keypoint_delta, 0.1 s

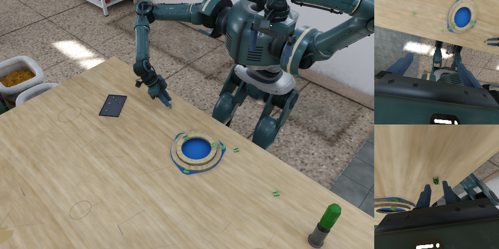R -120 959 1091, 47 88 -5, 11 0 99, 30. L 237 543 830, 0 100 0, -71 0 70, 110. Base. Camera 1759, -2 72 70, 100 3 0

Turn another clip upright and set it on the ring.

R500503500
